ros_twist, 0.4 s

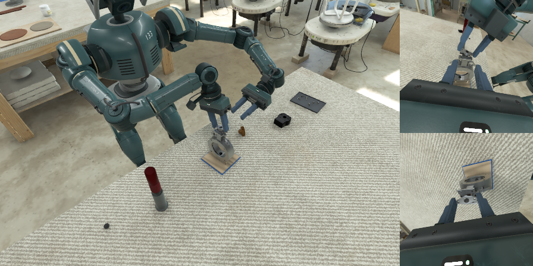R 503 87 192, 29 4 -96, -95 -12 -29, 47. L 507 178 205, 0 -95 -31, -100 0 0, 40. Base. Camera 974 -345 836, -56 40 -73, 63 78 -5

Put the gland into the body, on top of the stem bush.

right_twist: {linear: {x: 0.001, y: 0.000, z: -0.014}, angular: {x: 0.00, y: 0.00, z: -0.02}}
right_gripper: {position: 0.038}
left_twist: {linear: {x: 0.000, y: 0.000, z: 0.000}, angular: {x: 0.00, y: 0.00, z: 0.00}}
left_gripper: {position: 0.040}
cmd_vel: {linear: {x: 0.000, y: 0.000}, angular: {z: 0.000}}
